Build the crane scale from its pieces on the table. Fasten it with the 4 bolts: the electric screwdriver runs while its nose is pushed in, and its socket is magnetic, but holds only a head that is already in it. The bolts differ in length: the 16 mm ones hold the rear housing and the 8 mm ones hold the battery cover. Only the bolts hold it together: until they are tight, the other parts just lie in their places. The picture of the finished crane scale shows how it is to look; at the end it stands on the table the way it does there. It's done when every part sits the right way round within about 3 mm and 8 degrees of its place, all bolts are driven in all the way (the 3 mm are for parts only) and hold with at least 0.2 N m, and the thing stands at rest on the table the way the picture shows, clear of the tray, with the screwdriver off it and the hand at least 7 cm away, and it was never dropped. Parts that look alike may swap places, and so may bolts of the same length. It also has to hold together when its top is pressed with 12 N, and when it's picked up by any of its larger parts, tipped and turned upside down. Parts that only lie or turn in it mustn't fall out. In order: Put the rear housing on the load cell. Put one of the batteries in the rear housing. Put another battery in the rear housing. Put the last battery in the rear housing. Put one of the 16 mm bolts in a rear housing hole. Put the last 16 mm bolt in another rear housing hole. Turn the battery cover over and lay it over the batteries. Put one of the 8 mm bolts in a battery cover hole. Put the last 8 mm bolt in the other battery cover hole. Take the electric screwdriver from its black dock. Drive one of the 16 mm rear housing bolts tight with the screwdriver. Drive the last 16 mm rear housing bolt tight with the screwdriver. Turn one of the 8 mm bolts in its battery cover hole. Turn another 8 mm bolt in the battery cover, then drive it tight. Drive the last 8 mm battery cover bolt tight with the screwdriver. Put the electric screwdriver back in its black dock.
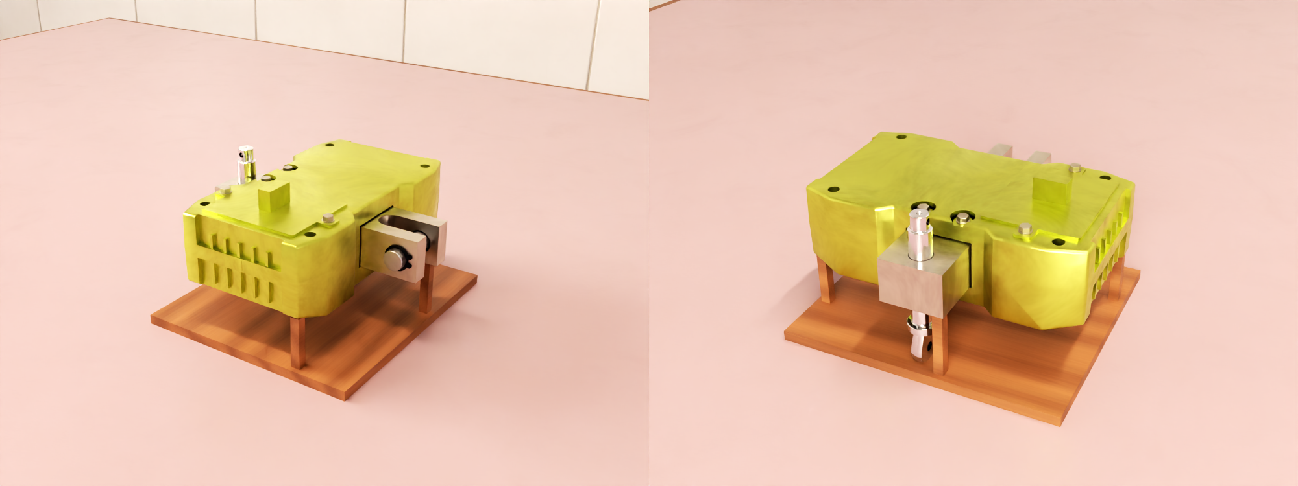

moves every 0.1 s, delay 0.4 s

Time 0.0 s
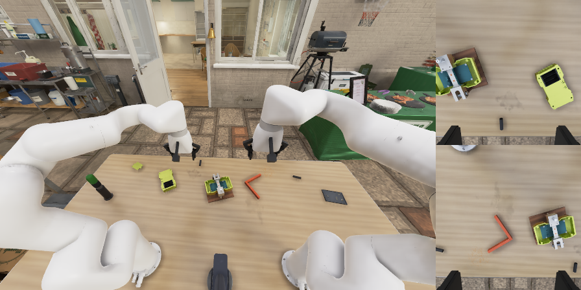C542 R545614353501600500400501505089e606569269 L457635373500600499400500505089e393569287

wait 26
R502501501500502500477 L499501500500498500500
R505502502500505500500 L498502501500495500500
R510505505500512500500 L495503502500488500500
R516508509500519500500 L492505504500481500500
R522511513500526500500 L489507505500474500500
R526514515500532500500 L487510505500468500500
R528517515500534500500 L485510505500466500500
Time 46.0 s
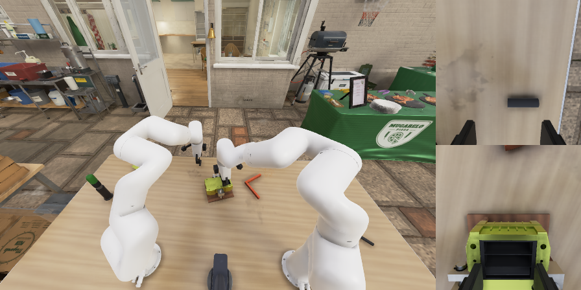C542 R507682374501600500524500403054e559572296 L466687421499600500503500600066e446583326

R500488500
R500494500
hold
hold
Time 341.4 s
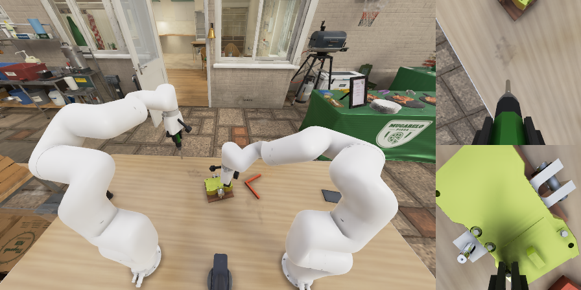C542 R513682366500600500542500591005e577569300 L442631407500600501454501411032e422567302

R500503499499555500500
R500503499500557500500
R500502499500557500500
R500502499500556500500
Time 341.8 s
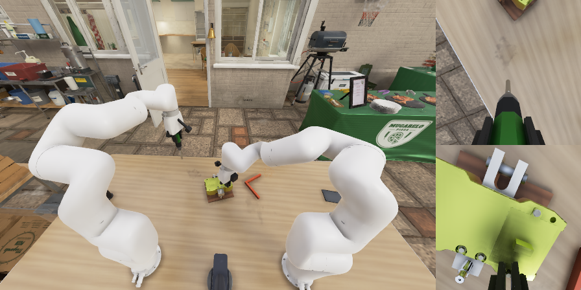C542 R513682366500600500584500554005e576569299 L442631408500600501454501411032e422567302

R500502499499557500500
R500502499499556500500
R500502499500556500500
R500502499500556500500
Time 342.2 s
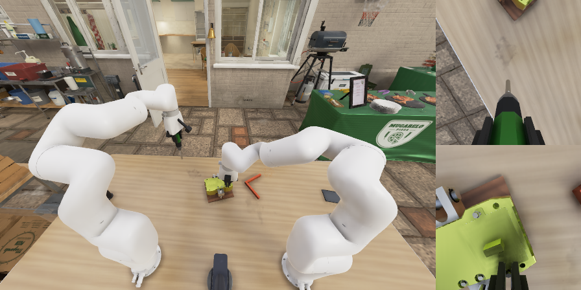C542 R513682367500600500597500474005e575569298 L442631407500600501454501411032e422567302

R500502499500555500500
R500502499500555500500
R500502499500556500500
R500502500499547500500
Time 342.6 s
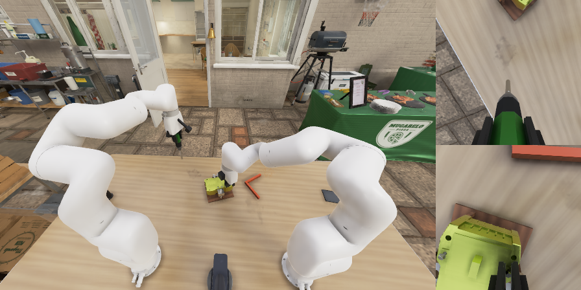C542 R513682367500600500545500411005e574568298 L442631407500600501454501411032e422567302

R500502500499536500500
R499502500500521500500
R499501501500508500508
hold
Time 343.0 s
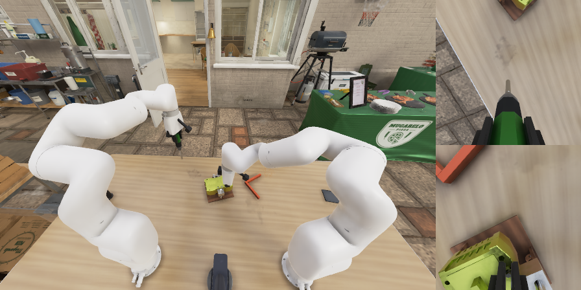C542 R513682366501600500468501405005e573568297 L442631407500600501454501411032e422567302

hold
hold
hold
R500499500
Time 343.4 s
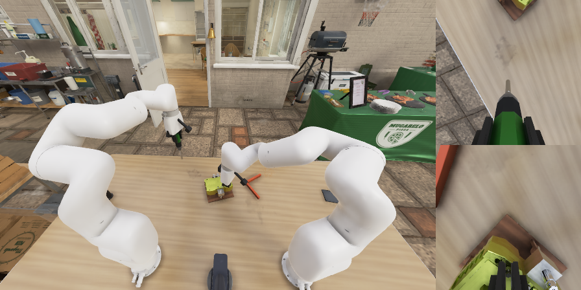C542 R513682367501600500445500417008e573568297 L442631407500600501454501411032e422567302

R500499500
hold
hold
hold
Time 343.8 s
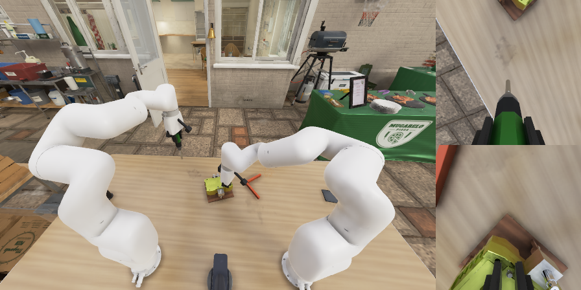C542 R513682367501600500445500417014e573569297 L442631407500600501454501411032e422567302

hold
hold
hold
hold
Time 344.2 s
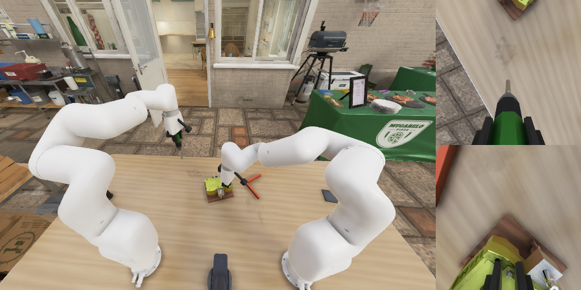C542 R513682367501600500445500417014e573568297 L442631407500600501454501411032e422567302

hold
hold
hold
hold
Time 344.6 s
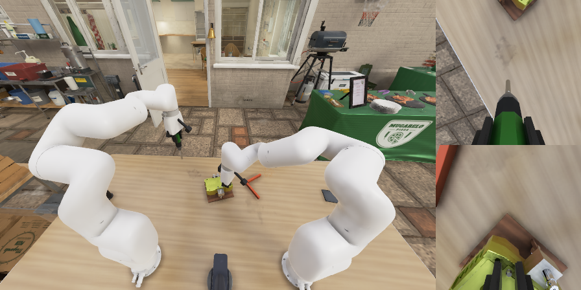C542 R513682367501600500445500417014e573568297 L442631407500600501454501411032e422567302

hold
hold
hold
hold
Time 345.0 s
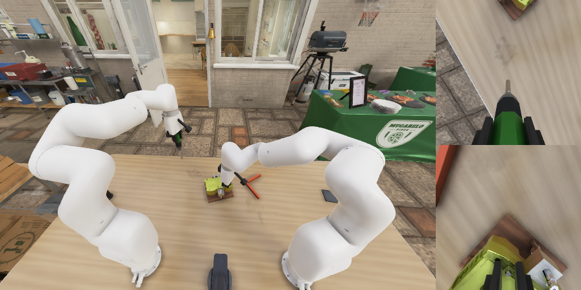C542 R513682367501600500445500417014e573568297 L442631407500600501454501411032e422567302

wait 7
R500500500500491500500
R500500500500480500500
R499500500500467500500
R500500500500455500500
R500500500500449500500
R501500500500448500500
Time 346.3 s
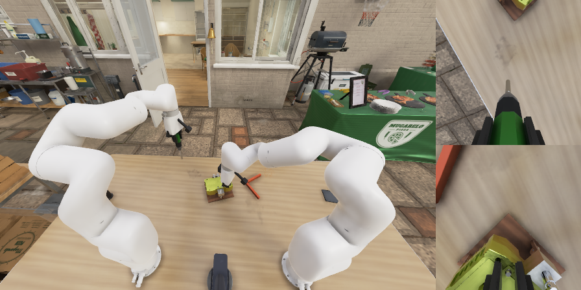C542 R513682367501600500453500412014e573568297 L442631407500600501454501411032e422567302

R500500500500447500500
R501499501500448500500
R499499500500447500500
R500499501500447500500e505500503
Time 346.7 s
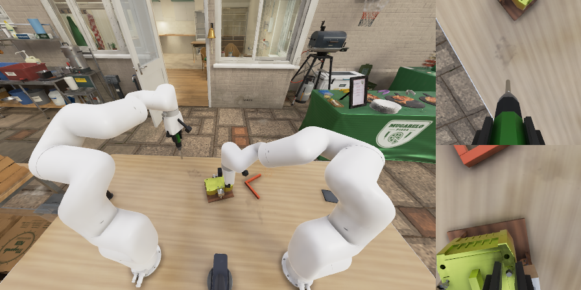C542 R513682367501600500517500401014e573569297 L442631407500600501454501411032e422567302

R500500499500448500500
R501501500500447500500
R500501500500448500500
R500500500500449500500
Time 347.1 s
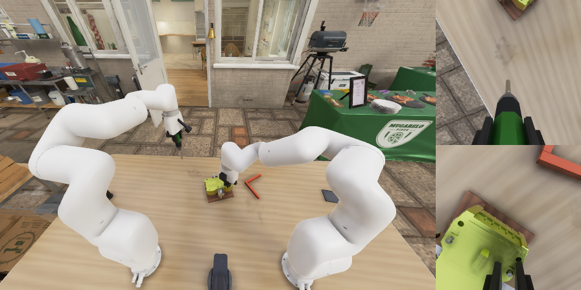C542 R513682367501600500581499441014e574569298 L442631407500600501454501411032e422567302

R500499500500448500500
R500500499499447500500
R501501500499448500500
R500500500500448500500
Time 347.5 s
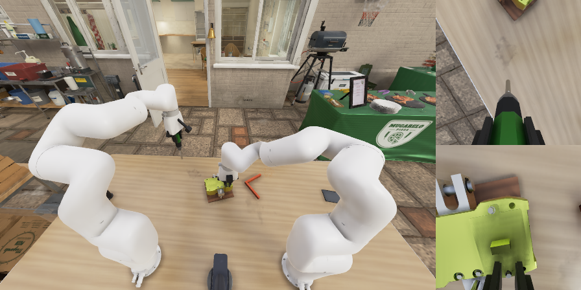C542 R513682367501600500599499515014e575569299 L442631407500600501454501411032e422567302

R500500500500448500500
R499500499500448500500
R500500500500448500500
R500500500500448500500e507501505
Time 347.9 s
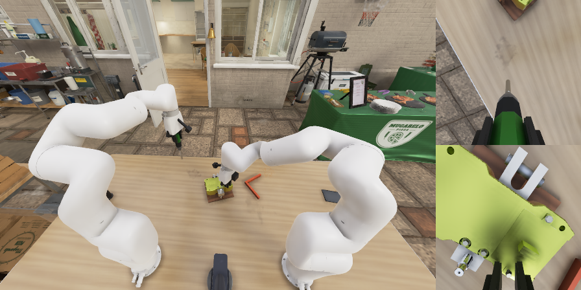C542 R513682366501600500559500580014e576569300 L442631407500600501454501411032e422567302

R501500500500457500500
R500500500499467500500
R499500500499481500500
R500500500500493500500
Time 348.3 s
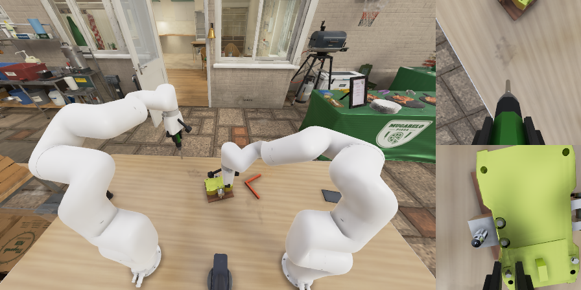C542 R513682366501600500487500599014e577569300 L442631407500600501454501411032e422567302

hold
hold
hold
hold
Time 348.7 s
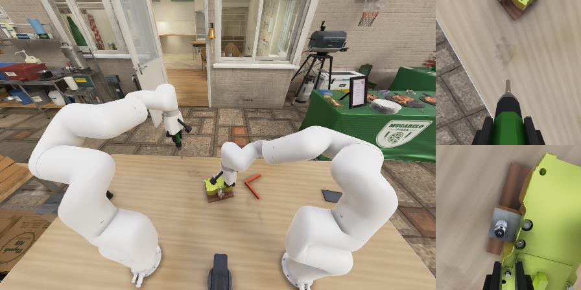C542 R513682366501600500448501585014e580570302 L442631407500600501454501411032e422567302

hold
R500500501500500500493
hold
hold
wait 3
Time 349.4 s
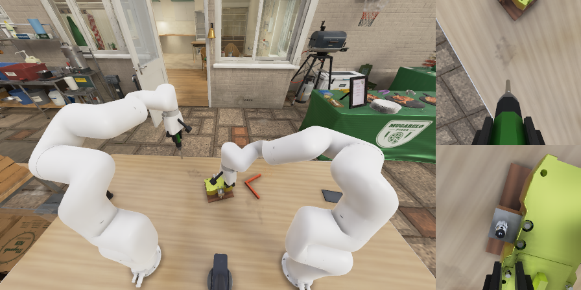C542 R513682366501600500448500585014e579569302 L442631407500600501454501411032e422567302

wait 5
R500500500
hold
R500501500500502500500
R500501500500512500500
R500502500500524500500
R500502500500537500500
R501502499500548500500
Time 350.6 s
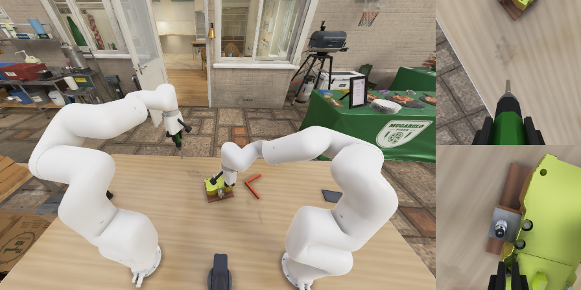C542 R513682366501600500448500585006e579569302 L442631407500600501454501411032e422567302

R501502499500552500500
R500502500500552500500
R500502500500553500500
R500502500500553500500
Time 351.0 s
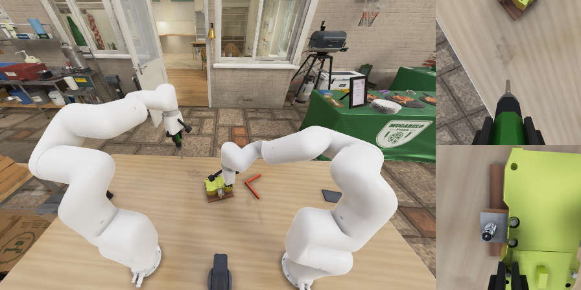C542 R513682366501600500479500598006e578569302 L442631407500600501454501411032e422567302

R500502500500553500500
R500502500500552500500
R500502500501553500500
R500501500501553500500
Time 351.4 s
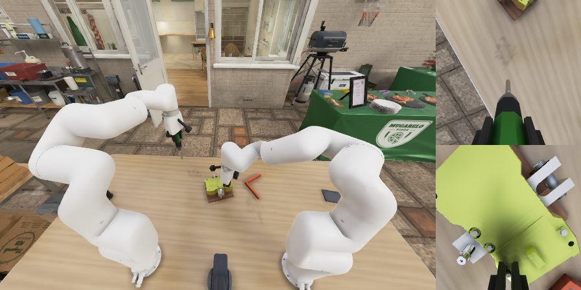C542 R513682366501600500552500585006e577569300 L442631407500600501454501411032e422567302

R500501500500553500500
R500501500500551500500
R500501500500552500500
R500501500500552500500
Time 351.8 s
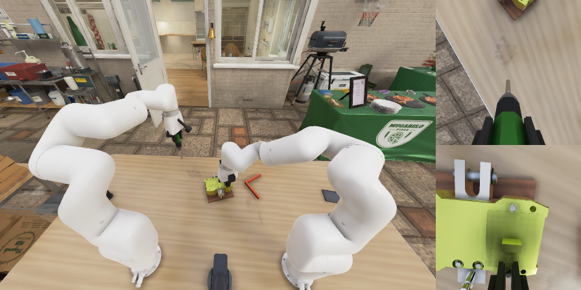C542 R513682367501600500597499524006e575569299 L442631407500600501454501411032e422567302

R500501500500553500500
R500501500500552500500
R500501500500552500500
R500501500500552500500
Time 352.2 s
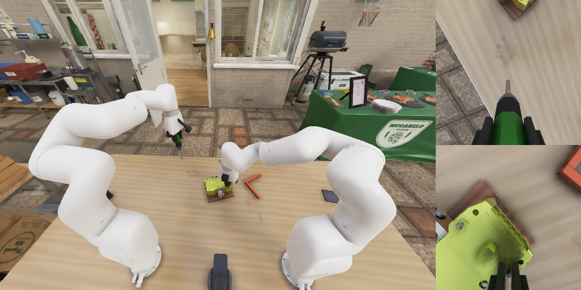C542 R513682367501600500586499449006e574569298 L442631407500600501454501411032e422567302

R500501500500552500500
R500501500500549500500
R500501500500540500500
R500501500500529500500
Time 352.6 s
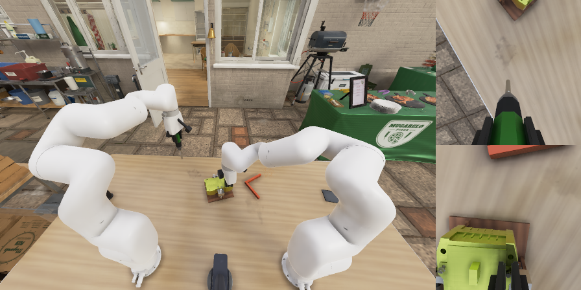C542 R513682367501600500525499403006e574569297 L442631407500600501454501411032e422567302

R499500500501516500500
R499500500501505500508
R499499501500500500500
hold
